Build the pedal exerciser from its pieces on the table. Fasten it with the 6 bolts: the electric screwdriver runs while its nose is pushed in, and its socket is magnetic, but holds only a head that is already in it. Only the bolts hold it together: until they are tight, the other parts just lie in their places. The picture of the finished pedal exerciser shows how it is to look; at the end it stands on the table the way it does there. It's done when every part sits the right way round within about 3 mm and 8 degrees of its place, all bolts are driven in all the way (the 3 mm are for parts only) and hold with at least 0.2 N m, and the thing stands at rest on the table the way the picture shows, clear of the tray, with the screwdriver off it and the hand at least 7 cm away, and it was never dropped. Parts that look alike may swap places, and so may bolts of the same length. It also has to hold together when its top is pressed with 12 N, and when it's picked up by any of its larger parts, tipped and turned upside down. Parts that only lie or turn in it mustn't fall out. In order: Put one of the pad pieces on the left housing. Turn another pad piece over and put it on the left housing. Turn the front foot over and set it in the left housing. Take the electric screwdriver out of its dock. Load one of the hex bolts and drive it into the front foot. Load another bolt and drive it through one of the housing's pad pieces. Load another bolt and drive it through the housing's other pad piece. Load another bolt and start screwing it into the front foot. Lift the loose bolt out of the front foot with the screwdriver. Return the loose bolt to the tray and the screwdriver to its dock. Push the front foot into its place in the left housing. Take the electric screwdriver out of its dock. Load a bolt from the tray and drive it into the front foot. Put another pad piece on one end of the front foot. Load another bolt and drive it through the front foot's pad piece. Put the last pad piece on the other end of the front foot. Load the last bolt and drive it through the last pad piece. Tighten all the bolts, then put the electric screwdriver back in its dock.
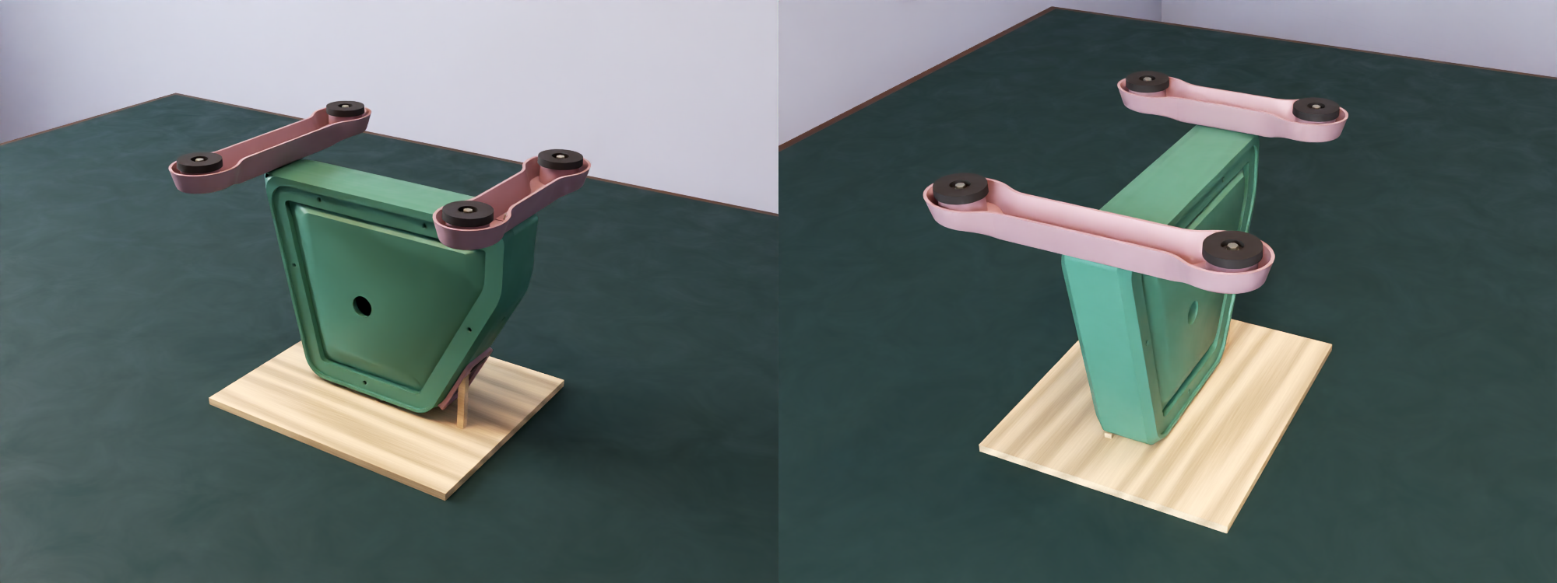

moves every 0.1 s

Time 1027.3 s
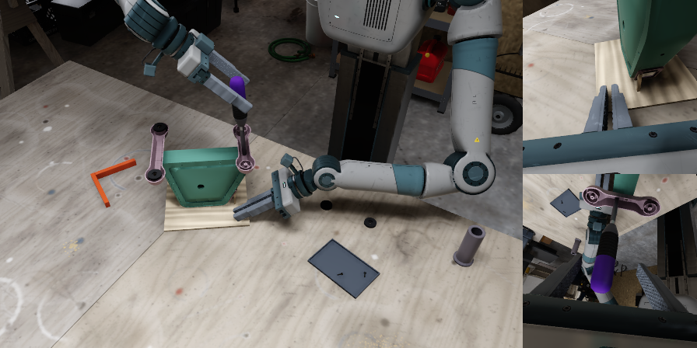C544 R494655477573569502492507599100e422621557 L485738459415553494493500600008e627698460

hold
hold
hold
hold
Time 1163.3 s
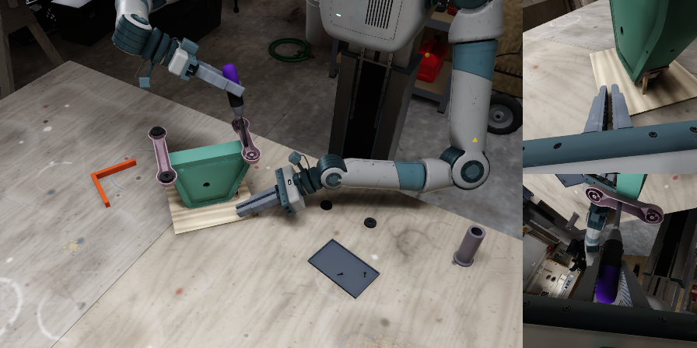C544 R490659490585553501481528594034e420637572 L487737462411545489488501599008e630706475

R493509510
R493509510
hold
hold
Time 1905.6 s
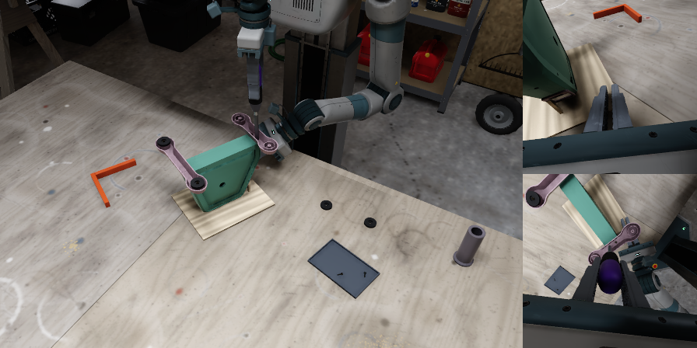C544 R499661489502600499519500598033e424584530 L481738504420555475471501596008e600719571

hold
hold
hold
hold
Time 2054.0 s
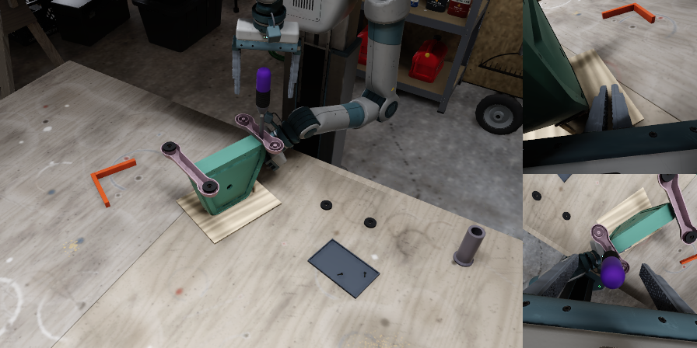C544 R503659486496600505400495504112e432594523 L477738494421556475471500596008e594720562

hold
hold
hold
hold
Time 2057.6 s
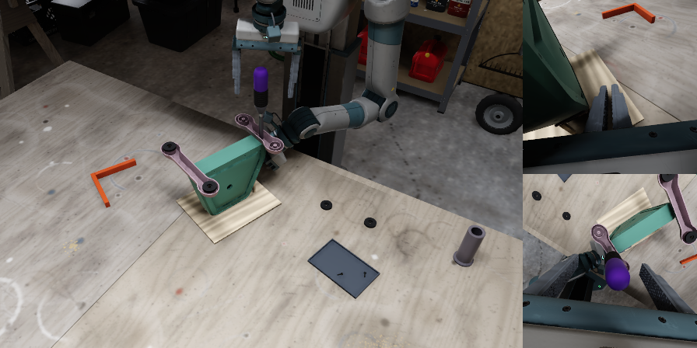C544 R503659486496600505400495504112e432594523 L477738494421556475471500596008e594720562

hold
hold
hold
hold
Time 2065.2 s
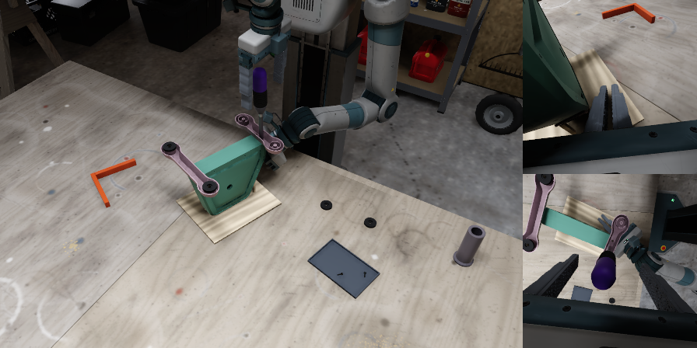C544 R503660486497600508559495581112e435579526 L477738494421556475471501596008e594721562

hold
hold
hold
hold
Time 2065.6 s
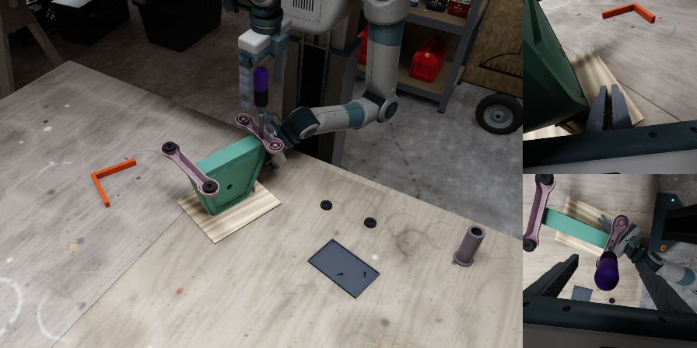C544 R503660486497600508559495581112e435579526 L477738494421556475471501596008e594721562

hold
hold
hold
hold
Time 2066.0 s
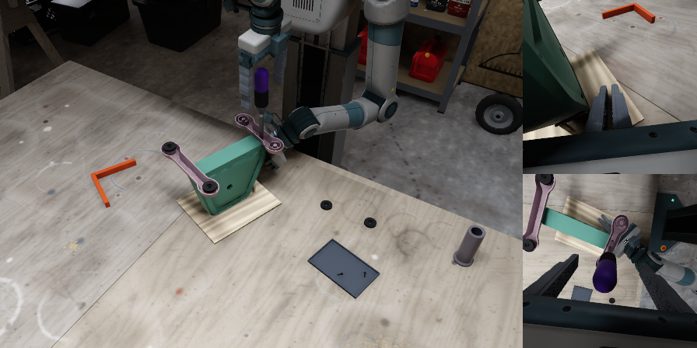C544 R503660486497600508559495581112e435579526 L477738494421556475471501596008e594721562

R499500500500500500460
R499500499500500499460
R498500499500500498464e498499502
R497500498501500498500
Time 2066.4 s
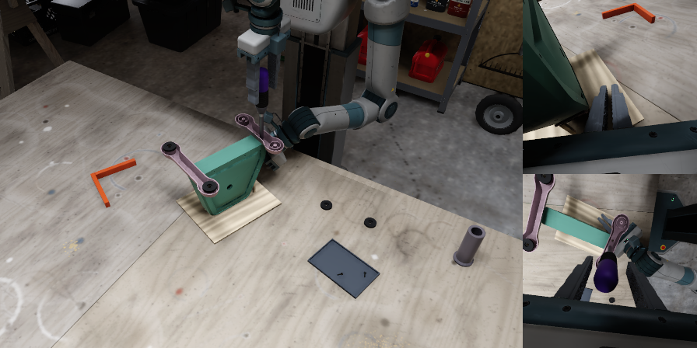C544 R503660486498600508559495581062e434579527 L477738494421556475471501596008e594721562

R497500498501500498500
R497500498501500498500
R498500498
hold
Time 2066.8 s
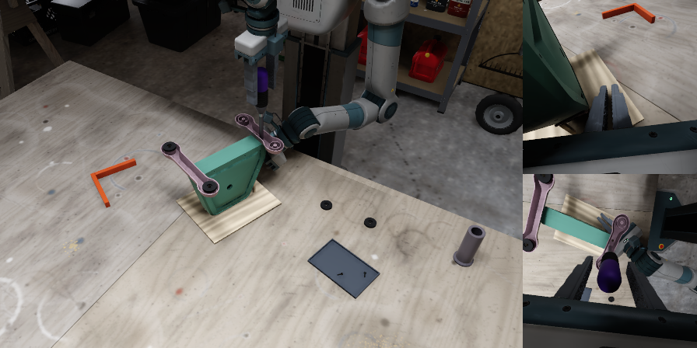C544 R502660485500600509559493581062e433579527 L477738494421556475471501596008e594721562

hold
R499500500500500500460
R499500500500500500460
R499500500500500500460
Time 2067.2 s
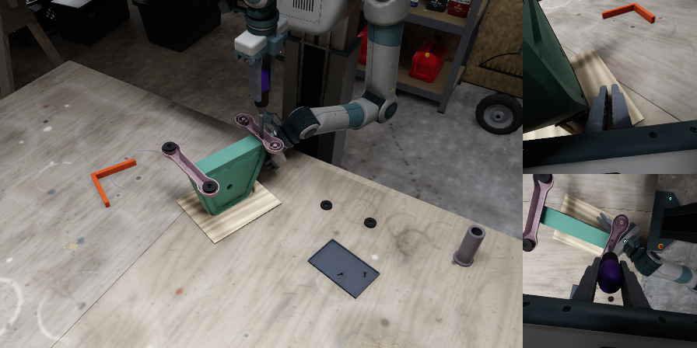C544 R502660485500600509559492581033e433579527 L477738494421556475471501596008e594721562

R499500499500500500490
R499500499499500500490
R499500499499500500490
hold
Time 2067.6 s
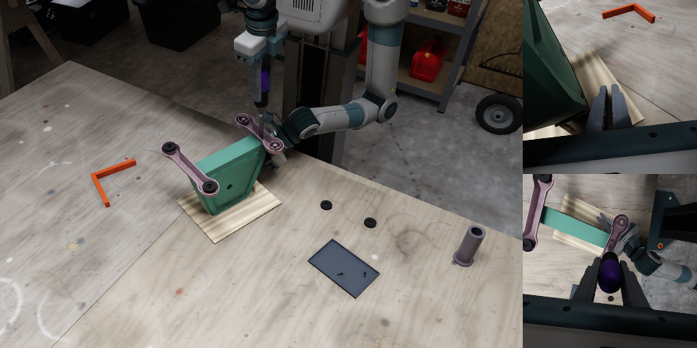C544 R502660485501600509559492581033e433580527 L477738494421556475471501596008e594721562

hold
hold
hold
hold
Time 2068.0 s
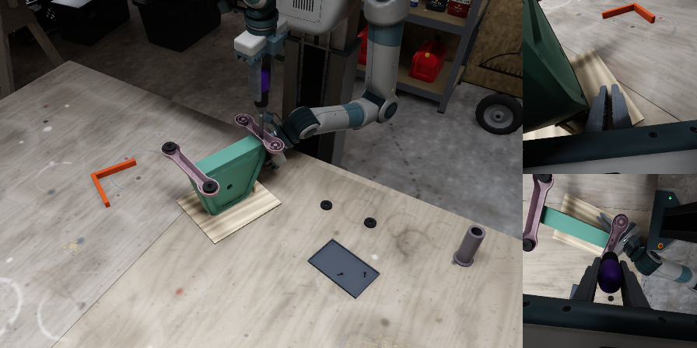C544 R502660485501600509559492580033e433580527 L477738494421556475471501596008e594721562

hold
hold
hold
hold
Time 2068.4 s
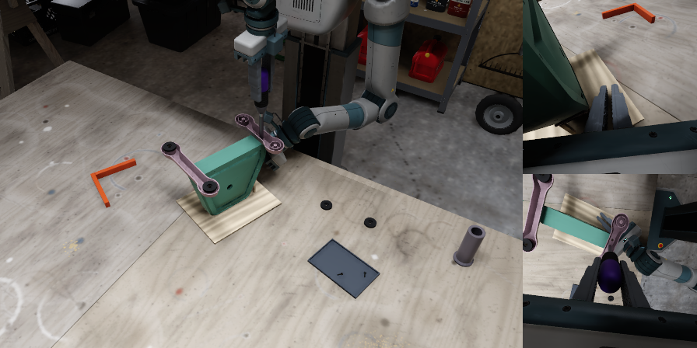C544 R502660485501600509559492581033e433580527 L477738494421556475471501596008e594721562

hold
hold
hold
hold
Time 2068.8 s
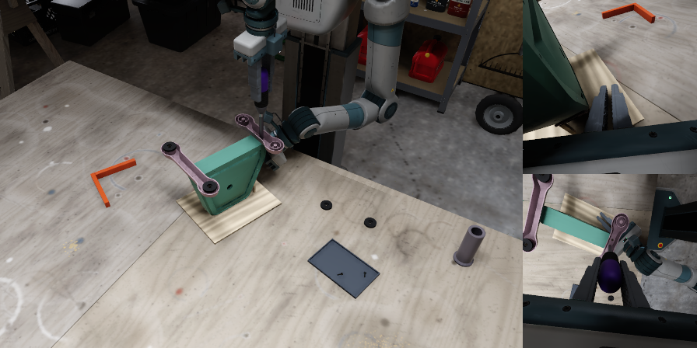C544 R502660485501600509559492581033e433580527 L477738494421556475471501596008e594721562

hold
hold
hold
hold
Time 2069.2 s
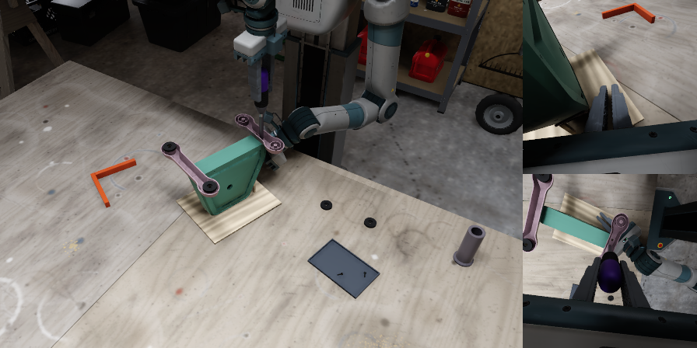C544 R502660485501600509559492580033e433580527 L477738494421556475471500596008e594721562

hold
hold
hold
R498501499
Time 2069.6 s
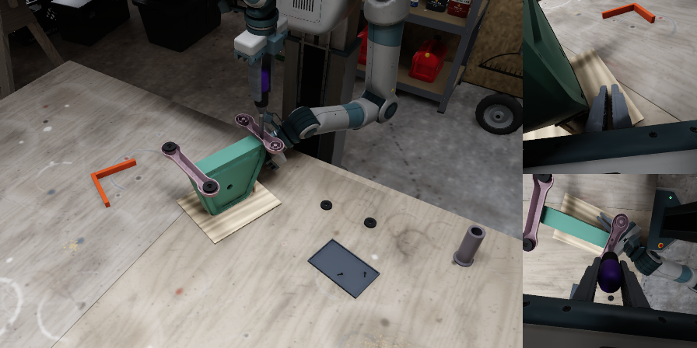C544 R502659485501600509559492581033e433580527 L477738494421556475471501596008e594721562

hold
hold
R499501500500500501500
hold
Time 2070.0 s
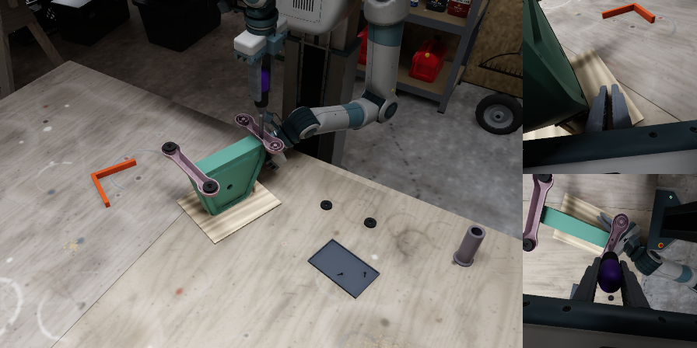C544 R502659485501600509559492580033e433580527 L477738494421556475471501596008e594721562

hold
hold
hold
hold
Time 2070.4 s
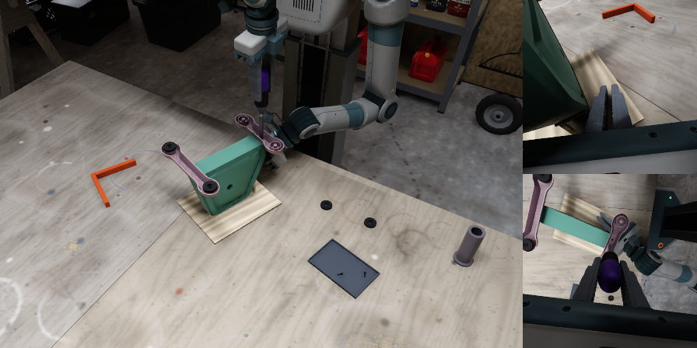C544 R502659485501600509559492580033e433580527 L477738494421556475471501596008e594721562

hold
hold
hold
hold
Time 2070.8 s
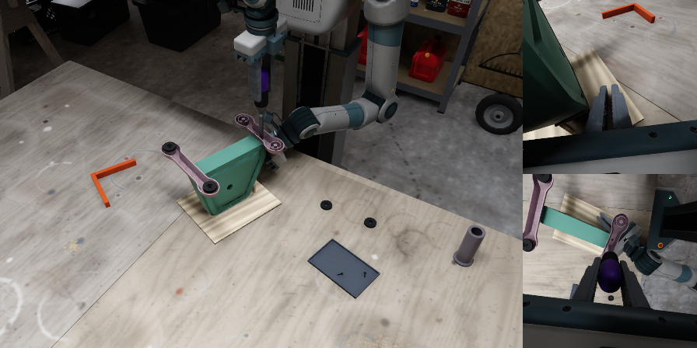C544 R502659485501600509559492580033e433580527 L477738494421556475471501596008e594721562

hold
hold
hold
hold
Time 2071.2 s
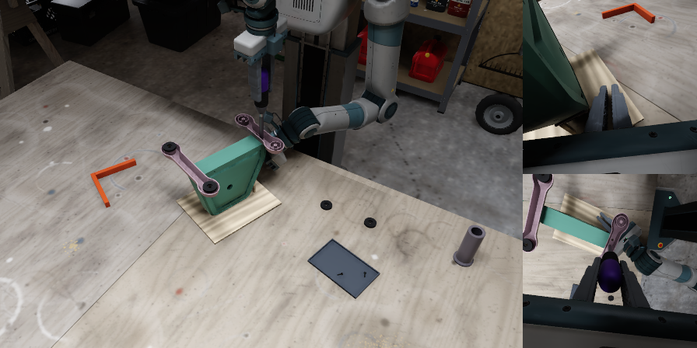C544 R502659485501600509559492580033e433580527 L477738494421556475471500596008e594721562

hold
hold
hold
hold
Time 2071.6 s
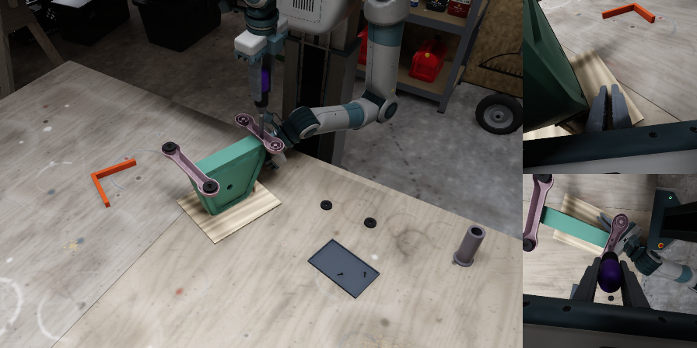C544 R502659485501600509559492580033e433579527 L477738494421556475471501596008e594721562

hold
hold
hold
hold
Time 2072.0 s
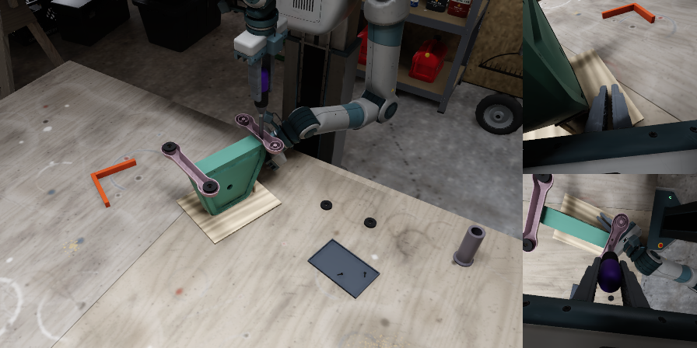C544 R502659485501600509559492580033e433580527 L477738494421556475471501596008e594721562

hold
hold
R498500500
hold
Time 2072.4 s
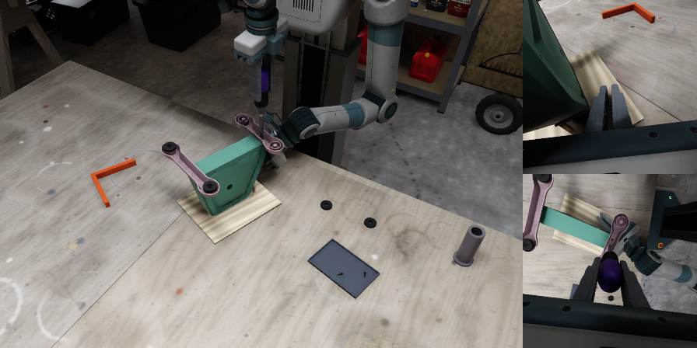C544 R502659485501600509559492580033e433580527 L477738494421556475471501596008e594721562

hold
hold
hold
hold
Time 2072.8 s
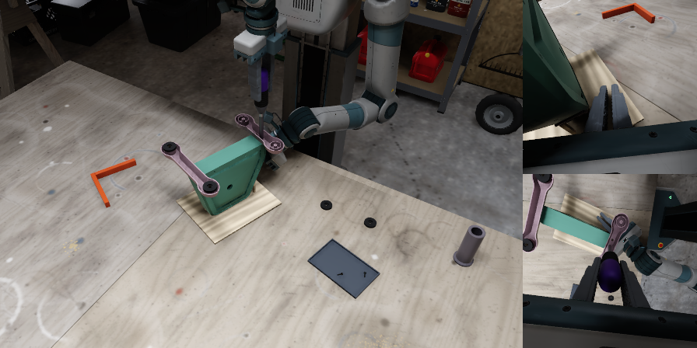C544 R502659485501600509559492580033e433579527 L477738494421556475471501596008e594721562

hold
hold
R499502499
R499501499
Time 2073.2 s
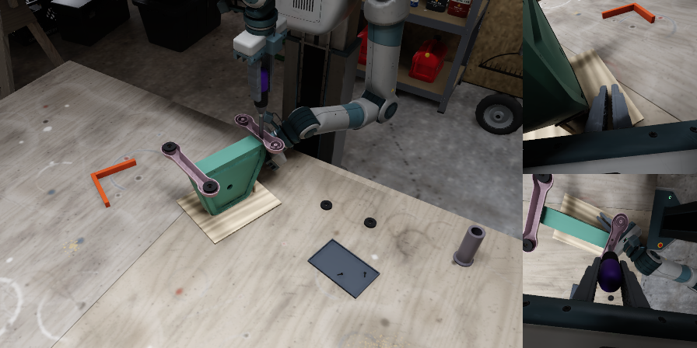C544 R502659485501600509559492580033e433580527 L477738494421556475471500596008e594721562

hold
hold
L503523502
L503522502
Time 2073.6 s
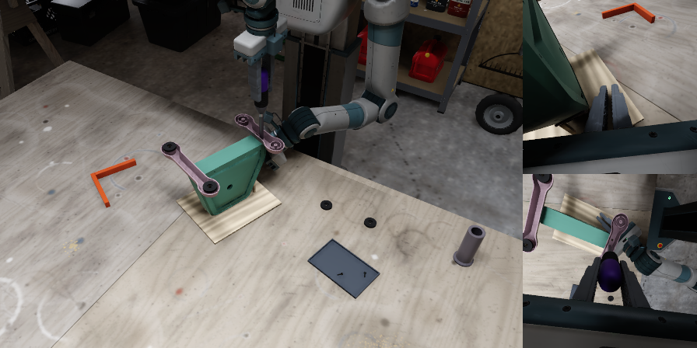C544 R502659485501600510559492580033e433580527 L477738494421556475471500596008e594721562

L502519502
L502515502
L502511502
L502507502
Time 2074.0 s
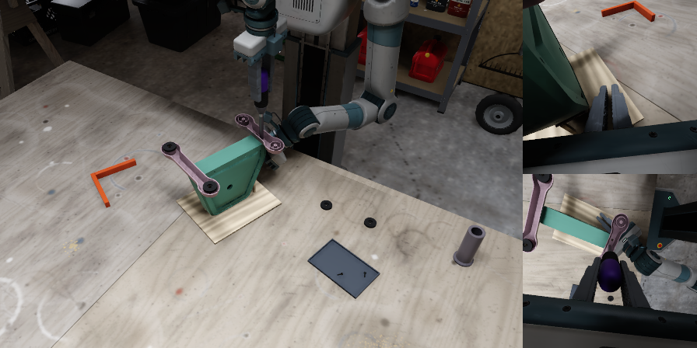C544 R502659485501599510559491580033e433580527 L478738494422558476471500596008e593721562

L502503502
L503500501
L505497502
L507494503
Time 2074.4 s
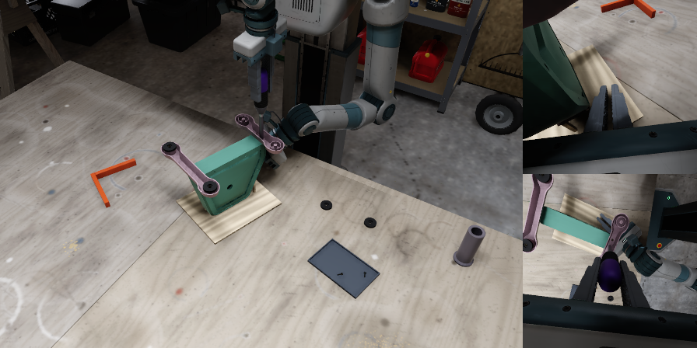C544 R502659485501599510559491580033e433580527 L479738494424561477471500596008e593722561

L512493507
L517494511
L523496516
L526497519
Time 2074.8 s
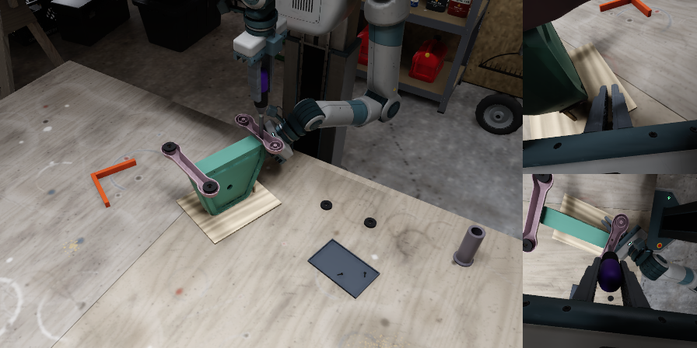C544 R502659485501600510559492580033e433579527 L484736497424561477471500596008e597721563

L529497520
L532496519
L534494515
L535492509
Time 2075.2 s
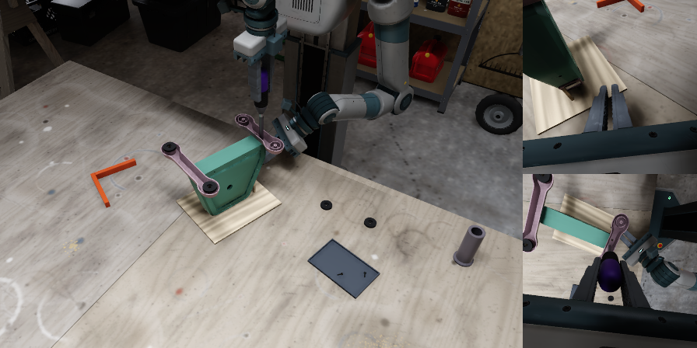C544 R502659485501600510559492580033e433579527 L493735502425561477471500596008e607718569

L535492500
L534492490
L533494480
L532495471
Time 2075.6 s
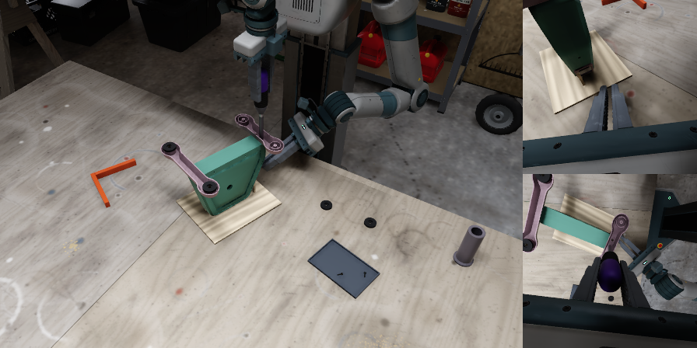C544 R502659485501600510559492580033e433579527 L505732499424561477471500596008e618714567

L531496467
L529497465500501500500
L525498463500504499500
L519498460500507498500
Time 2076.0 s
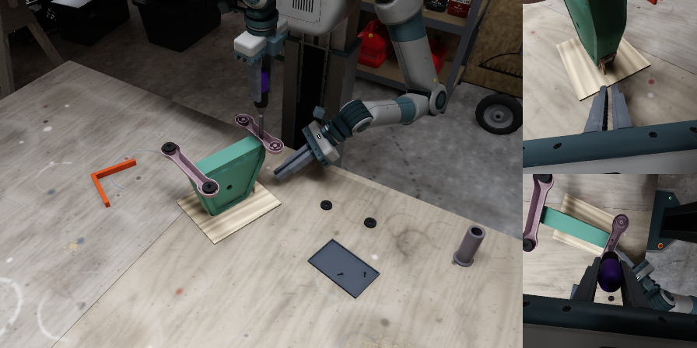C544 R502659485501600509559492580033e433579527 L514731488424562479473500596008e628711557

L513498458500511498500
L509498457500514498500
R499501501 L506498457500516498500
R499500502 L504497457500517498500
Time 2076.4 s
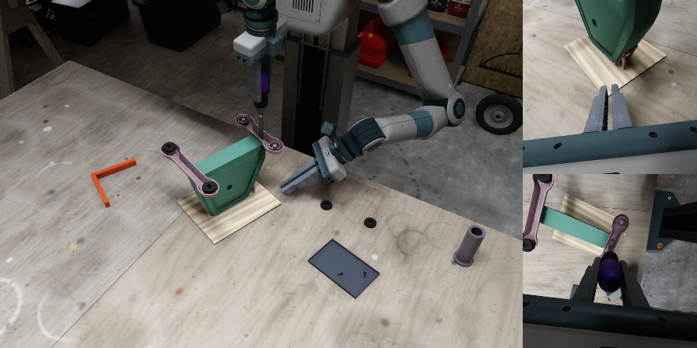C544 R502660485501600510559492580032e433579527 L517731475423563490487500599008e634705535

L500495458500517498500e496480435
L494495460500516499500
L483496465500515499500
L473499471500513499500
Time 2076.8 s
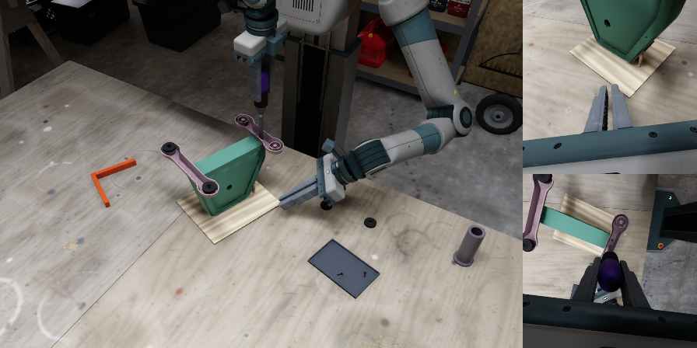C544 R502659485501600509559492580033e433579527 L514731462424564504505500600008e631700516

R499501501 L463501475500512499500
R499500501 L458503477500512499500
R499500501 L456503477499512500500
L455503476499511500500
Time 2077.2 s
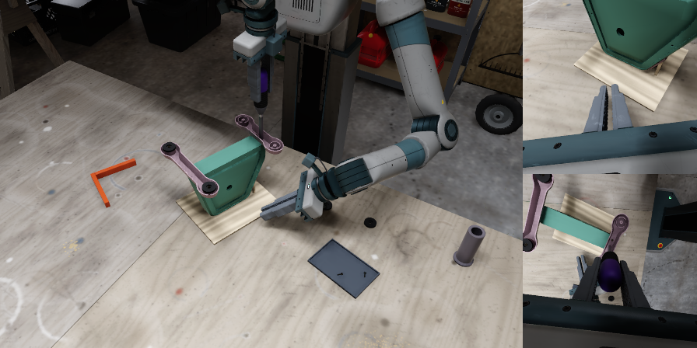C544 R502659485501600509559492580033e433579527 L502732454425565514518500598008e618700502

L455502478499511500500
L454501478500511500500e441495466
L455501479500511500500
L458502480500510500500
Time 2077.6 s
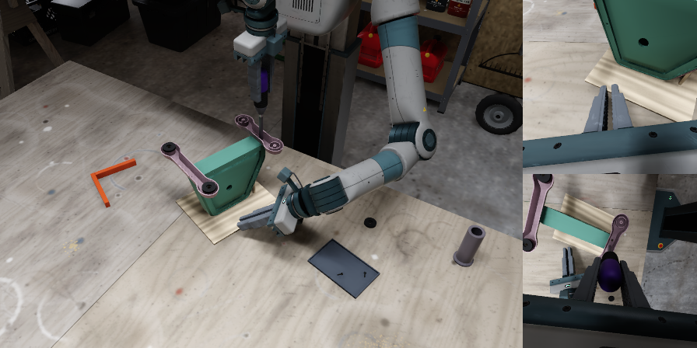C544 R502660485501600509559492580033e433579527 L488733447427564523530499595008e600698491

L466501484499508500500
L475500488499506500500
L485499493
hold
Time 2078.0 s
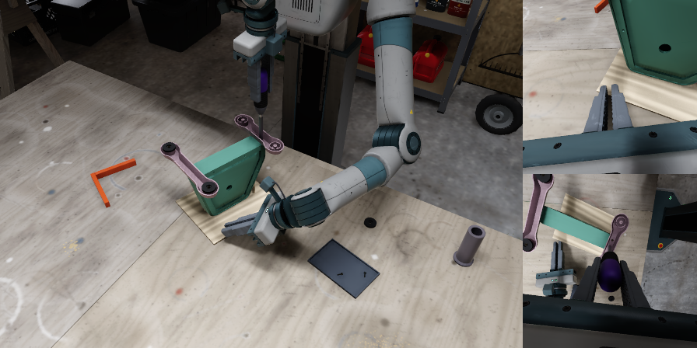C544 R502660485501600509559492580033e433579527 L480733443429564528537500593008e588695485

hold
hold
hold
hold
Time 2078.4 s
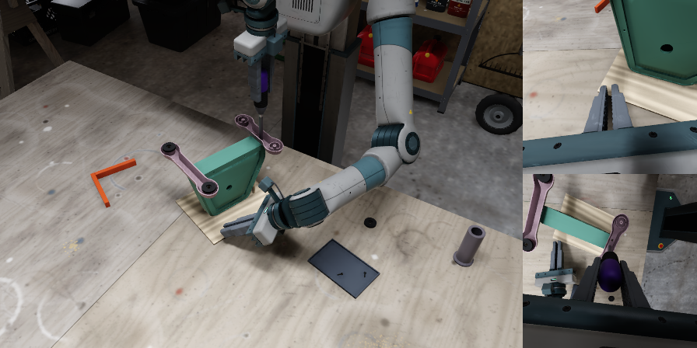C544 R502659485500600509559492580033e433579527 L479733442429564528536500593008e588695484

hold
hold
hold
hold
